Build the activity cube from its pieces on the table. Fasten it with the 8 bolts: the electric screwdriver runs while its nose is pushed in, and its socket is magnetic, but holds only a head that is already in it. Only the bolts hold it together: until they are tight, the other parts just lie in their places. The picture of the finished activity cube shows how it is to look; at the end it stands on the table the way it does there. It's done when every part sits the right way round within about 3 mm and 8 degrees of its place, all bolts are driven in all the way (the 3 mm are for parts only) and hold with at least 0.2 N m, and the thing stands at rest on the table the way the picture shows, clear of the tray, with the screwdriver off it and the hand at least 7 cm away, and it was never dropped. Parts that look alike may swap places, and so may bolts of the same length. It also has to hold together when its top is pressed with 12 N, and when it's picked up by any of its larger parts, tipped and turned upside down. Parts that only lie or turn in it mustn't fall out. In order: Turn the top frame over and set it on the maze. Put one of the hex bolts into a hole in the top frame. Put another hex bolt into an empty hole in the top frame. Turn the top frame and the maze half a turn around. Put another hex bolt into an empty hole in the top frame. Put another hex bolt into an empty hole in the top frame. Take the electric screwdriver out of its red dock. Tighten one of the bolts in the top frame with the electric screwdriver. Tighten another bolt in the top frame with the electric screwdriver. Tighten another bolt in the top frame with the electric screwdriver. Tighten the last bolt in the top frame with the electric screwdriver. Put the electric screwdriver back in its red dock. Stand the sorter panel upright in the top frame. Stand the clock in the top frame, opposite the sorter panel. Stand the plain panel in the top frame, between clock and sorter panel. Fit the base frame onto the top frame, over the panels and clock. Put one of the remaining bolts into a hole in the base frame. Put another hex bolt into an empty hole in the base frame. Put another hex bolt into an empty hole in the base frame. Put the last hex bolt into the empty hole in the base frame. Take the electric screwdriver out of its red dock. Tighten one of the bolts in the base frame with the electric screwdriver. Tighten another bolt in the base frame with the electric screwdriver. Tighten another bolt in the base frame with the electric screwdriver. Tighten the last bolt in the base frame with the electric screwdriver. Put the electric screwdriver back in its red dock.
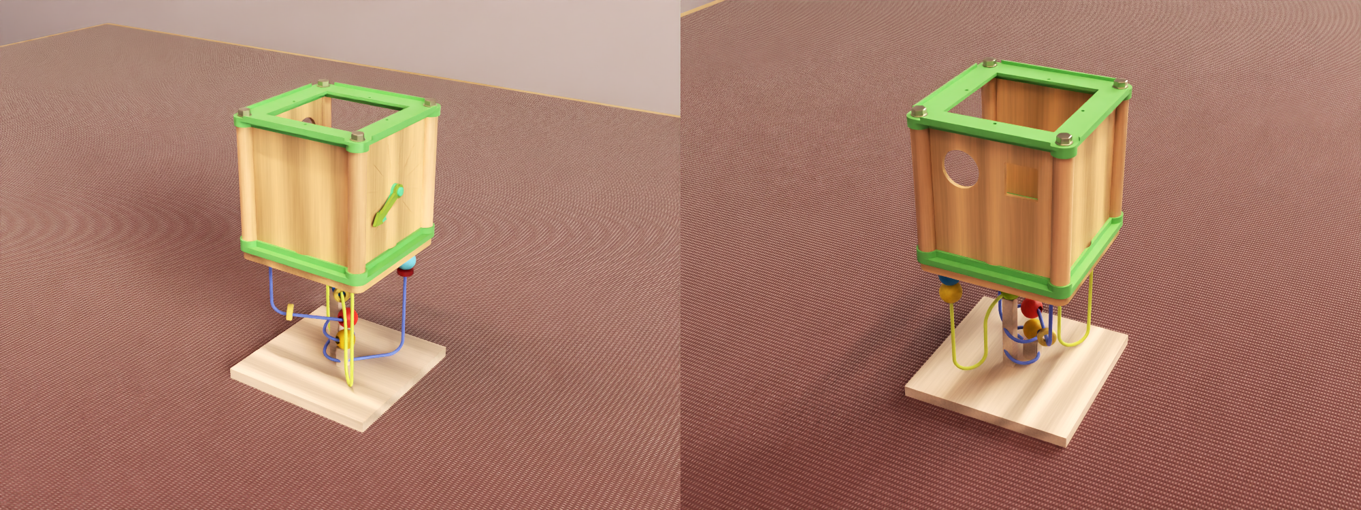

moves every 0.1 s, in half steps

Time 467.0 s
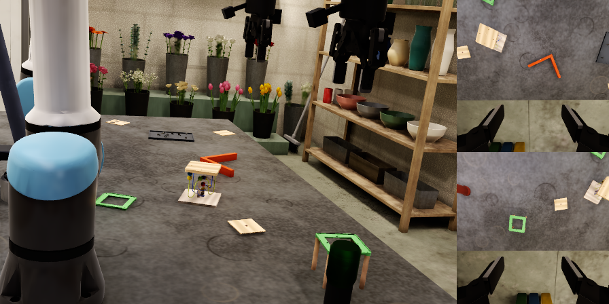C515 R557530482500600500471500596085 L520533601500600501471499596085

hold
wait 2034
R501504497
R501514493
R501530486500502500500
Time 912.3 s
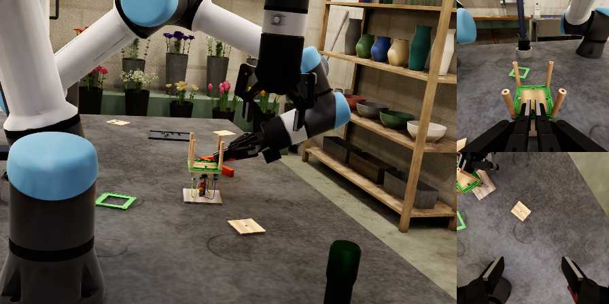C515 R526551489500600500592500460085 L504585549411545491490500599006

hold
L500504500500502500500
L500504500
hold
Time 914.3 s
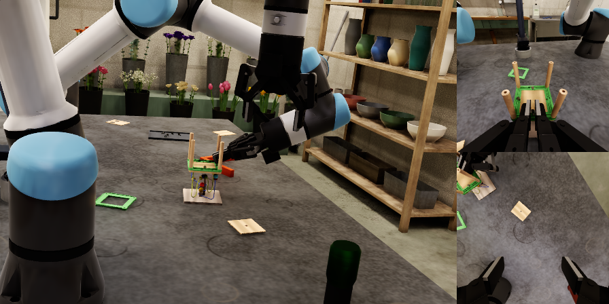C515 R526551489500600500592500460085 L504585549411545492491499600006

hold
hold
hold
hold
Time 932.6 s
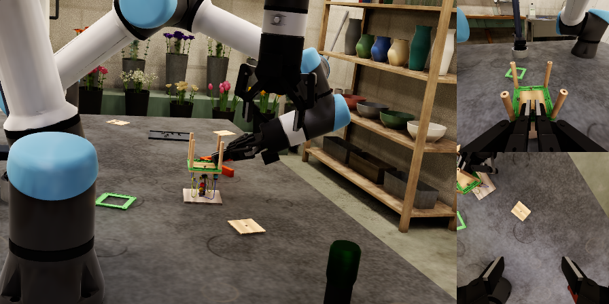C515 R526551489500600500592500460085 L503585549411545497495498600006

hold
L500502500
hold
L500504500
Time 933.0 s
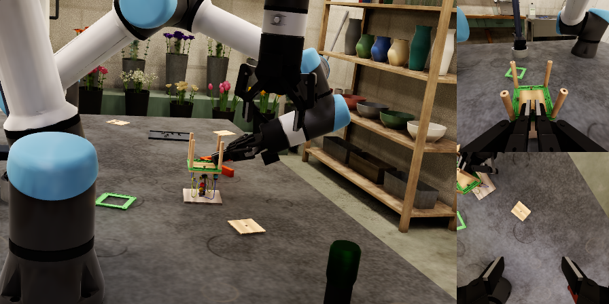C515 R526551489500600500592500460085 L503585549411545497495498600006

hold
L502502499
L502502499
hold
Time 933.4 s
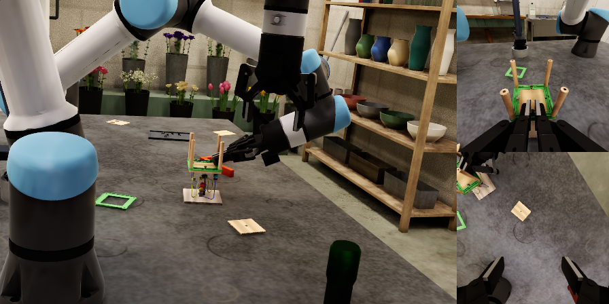C515 R526551489500600500592500460085 L504586549411545497495497600006

L500502500
hold
hold
hold
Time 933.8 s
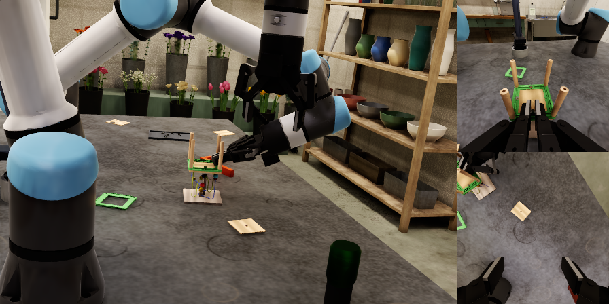C515 R526551489500600500592500460085 L503586549411545497495497600006

hold
hold
hold
hold
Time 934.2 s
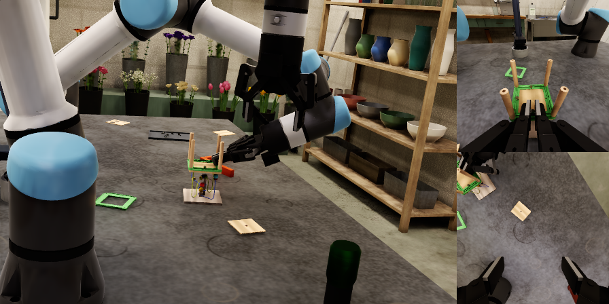C515 R526551489500600500592500460085 L503586549411545497495497600006

hold
hold
hold
hold
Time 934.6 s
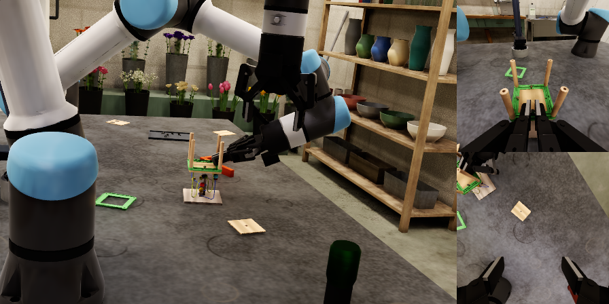C515 R526551489500600500592500460085 L503586549411545497495497600006

hold
hold
hold
hold
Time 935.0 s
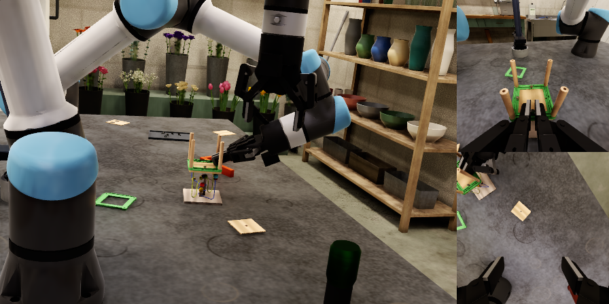C515 R526551489500600500592500460085 L503586549411545497495497600006

hold
hold
hold
hold
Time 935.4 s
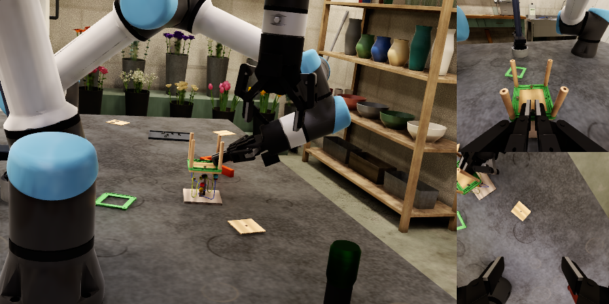C515 R526551489500600500592500460085 L503586549411545497495497600006

hold
hold
hold
hold
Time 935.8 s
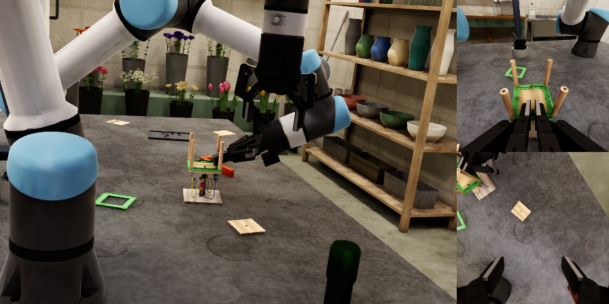C515 R526551489500600500592500460085 L503586549411545497495497600006

hold
hold
hold
hold
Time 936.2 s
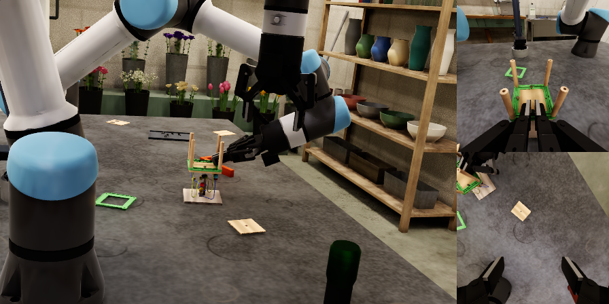C515 R526551489500600500592500460085 L503586549411545497495497600006

L500502500500500500514
L500502500500500500506
hold
hold
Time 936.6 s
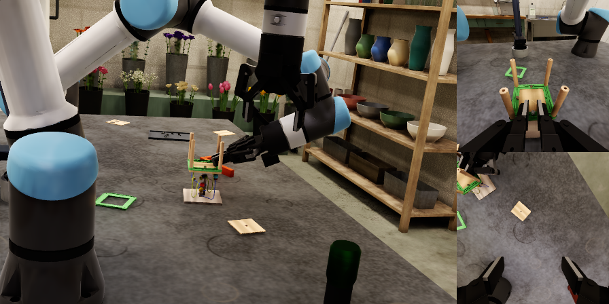C515 R526551489500600500592500460085 L503586549411545497495497600012

hold
hold
hold
hold
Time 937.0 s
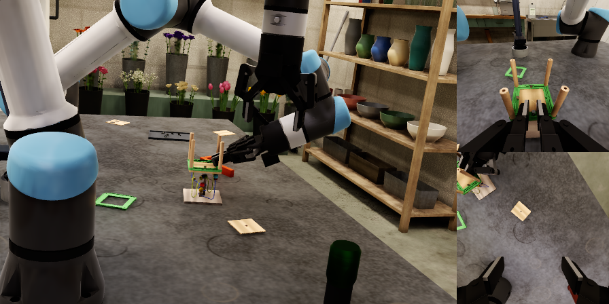C515 R526551489500600500592500460085 L503586549411545497495497600012

hold
hold
hold
hold
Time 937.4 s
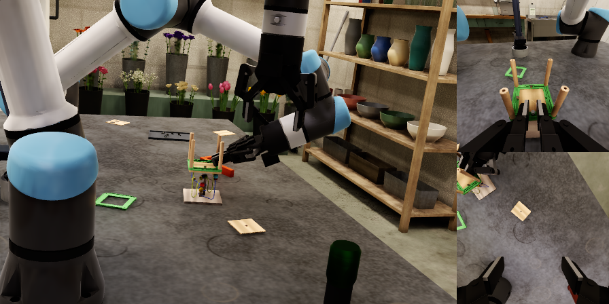C515 R526551489500600500592500460085 L503586549411545497495497600012

hold
hold
hold
hold
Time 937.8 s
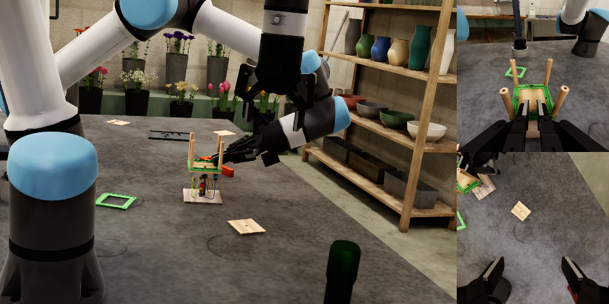C515 R526551489500600500592500460085 L503586549411545497495497600012

hold
hold
hold
hold
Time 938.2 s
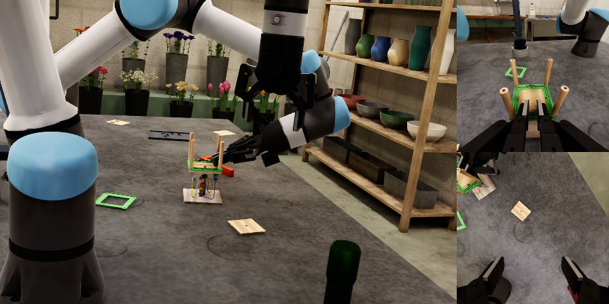C515 R526551489500600500592500460085 L503586549411545497495497600012

hold
hold
hold
hold
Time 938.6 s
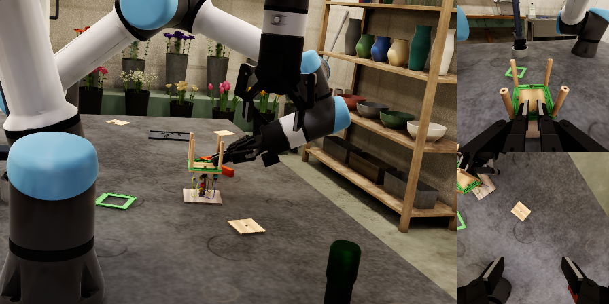C515 R526551489500600500592500460085 L503586549411545497495497600012

hold
hold
hold
hold
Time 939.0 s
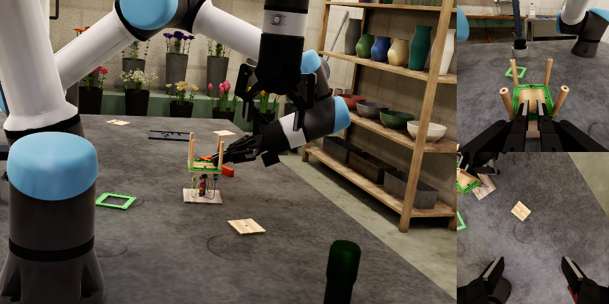C515 R526551489500600500592500460085 L503586549411545497495497600012

hold
hold
hold
hold
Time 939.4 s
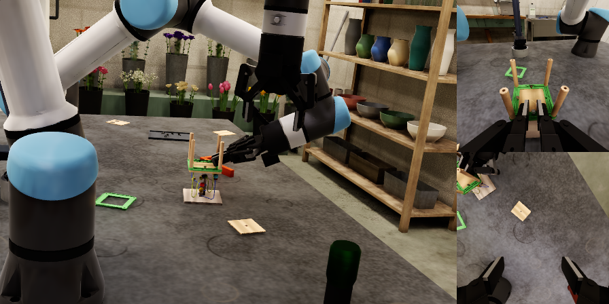C515 R526551489500600500592500460085 L503586549411545497495497600012

hold
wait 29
R499500498500502500500
R501496488500506500500 L503496501
R503492476500510500497 L505492502
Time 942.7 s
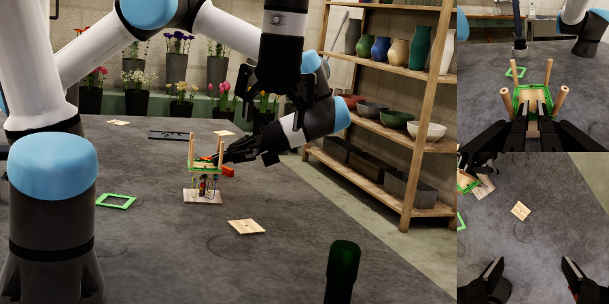C515 R526551488500600500591500458085 L504586549411545497495497600012

R508486452500516500500 L517486502500498500500
R509482429500524500496 L528478505500496500500
R512482412500530500500 L539470509500494500500
R513482402500534500496 L545466512500492500500
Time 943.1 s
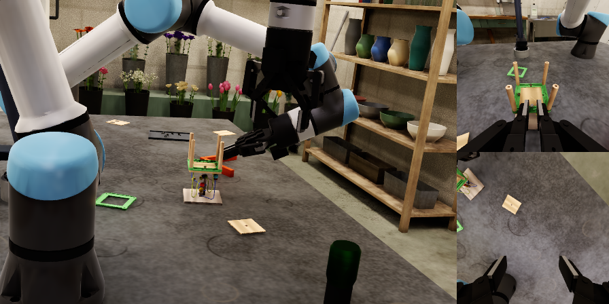C515 R528548474500600501583500444079 L509581550411545494492497600012

R517482397500536500500 L543470525510486497500
R520484398498534501497 L532476542522482495504
R521490396498534501500 L518486563535478490500
R517494397498536501496 L506496579545474487497
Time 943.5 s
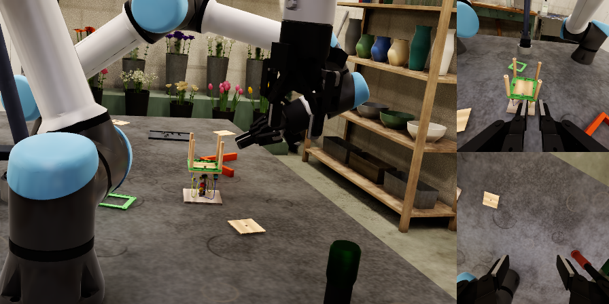C515 R532544451500600502565501424073 L516576559414551491479483596016

R515498397498538501500 L498498590553468485500
R514500399498536501497 L495500591555466484500
R512502400496534500500 L489502590554466482500
R515504397496536500496 L486502592553464480500
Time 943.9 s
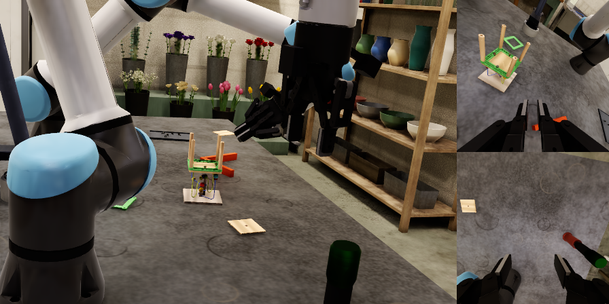C515 R534544429500600501542501409067 L516577578423563493454452575014

R516508396498536501500 L484502593552460479500
R519508396498536501497 L482502594550458480506
R519508396497536499500 L479502591549458481500
R518508399497536499497 L478504589546456480496
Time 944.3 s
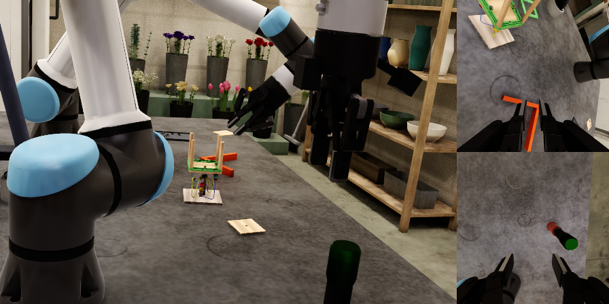C515 R538546407500600501516501401061 L512577598434575496429440535020

R515516410498532501500 L477504588545454478500
R514524424498526501500 L472506588542452477500
R512532446497518499500 L470506584540452476500
R506534469497512499500 L469506582537450476500
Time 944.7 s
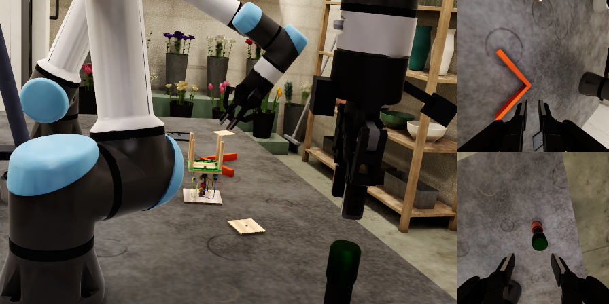C515 R540549392500600501498501400059 L507579615446584499416446494018

R504530486 L468506583537448476500
R503522496 L462506586534446475505
L461508583531448477500
R500502500 L460510581530446475500
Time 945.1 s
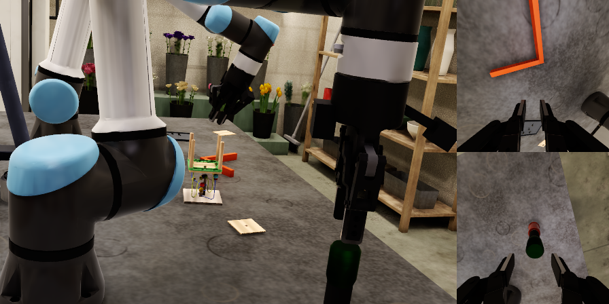C515 R541555389500600501494501400059 L499581635463593504422471445023

L461510580527444474500
L461508583524442473500
L457508580522444472500
L454510575519444472500
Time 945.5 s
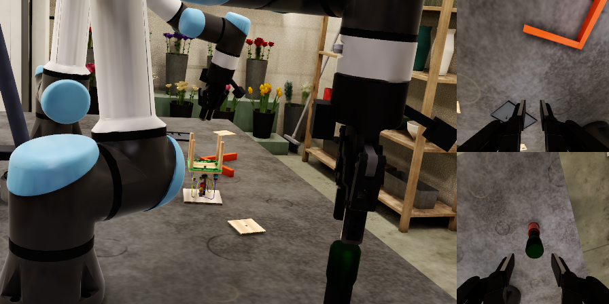C515 R541555389500600500494500400059 L490583653479597508450496414023

L449512573519442472500
L448514571514442472500
L448514569512442471500
L446514568509442470505
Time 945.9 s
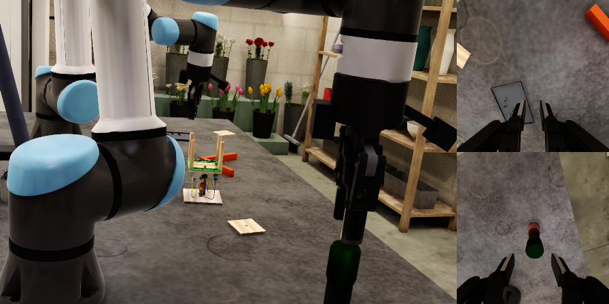C515 R541555389500600500494500400059 L479586668496599512494512401023

L445514566506442469500
L441516568504440470496
L441518564502444470500
L439520560500448470500
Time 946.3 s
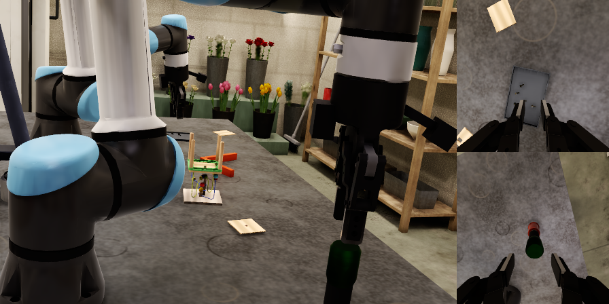C515 R541555389500600500494500400059 L466589683513598516539510408026

L447528549500454475500
L461536537498464480500
L476542522499480489500
L488544511500492496500
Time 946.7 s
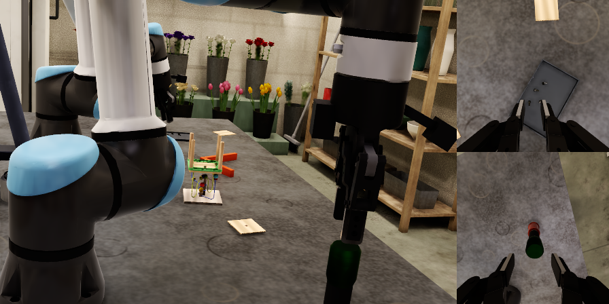C515 R541555389500600500494500400059 L457597691522596519562501422026

L496536505
L498526501
L500512500
hold
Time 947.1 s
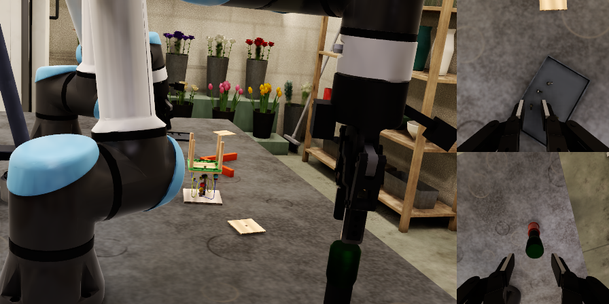C515 R541555389500600500494500400059 L457602691523595519563501422026

hold
hold
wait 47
L500500500500500500497
hold
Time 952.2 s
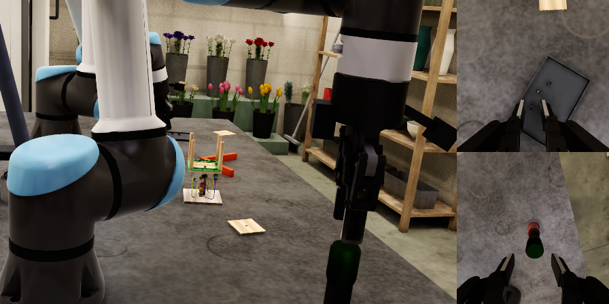C515 R541555389500600500494500400059 L457602691523595519563501422023

L499502503500502500490
L500506504500504500500
L500508504499506498496
L499508503499506498500
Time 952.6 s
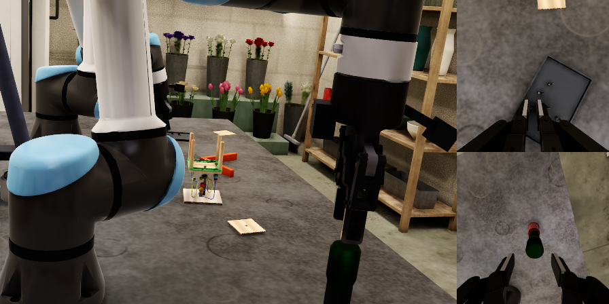C515 R541555389500600500494500400059 L457604692524595518560500420011

L499508503500504500500
L499508503
L498508501
L500508500
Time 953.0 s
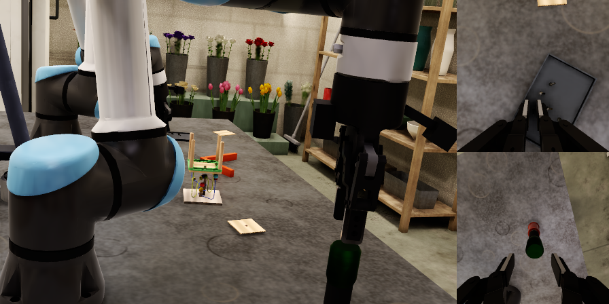C515 R541555389500600500494500400059 L457605692524595518559500420011

L502506499
hold
L500502500
L500502500502502499494
